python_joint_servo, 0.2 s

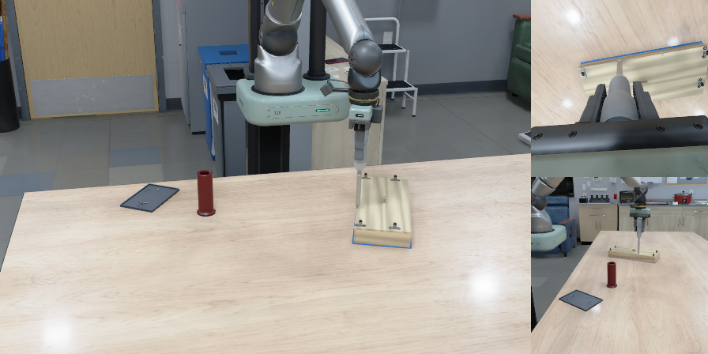R joints -1 40 10 92 -9 49 131, 597 82 191, 0 0 -100, -90 43 0, 35. Torso joints 564. Base. Camera 2040 -420 771, -90 17 -39, 19 98 0
arm.servo_j([-0.017, 0.691, 0.183, 1.613, -0.151, 0.854, 2.279])
arm.gripper.move(0.035)
torso.move(0.564)
base.move(0.000, 0.000, 0.000)

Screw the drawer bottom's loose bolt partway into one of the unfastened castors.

arm.servo_j([-0.017, 0.691, 0.182, 1.616, -0.151, 0.850, 2.279])
arm.gripper.move(0.025)
